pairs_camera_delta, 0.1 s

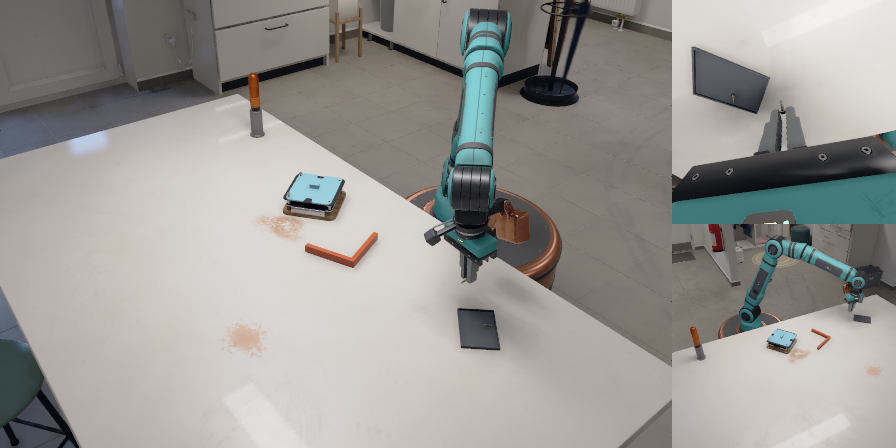R 282 107 1356, 10 79 61, -52 -48 71, 8. Base. Camera 1691, 0 -82 -57

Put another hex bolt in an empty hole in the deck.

position x=-21 y=-29 z=+21 rotation rx=+2.2 ry=+10.8 rz=+2.0 grip=-8 | base forward=+0 left=+0 turn_left=+0.0
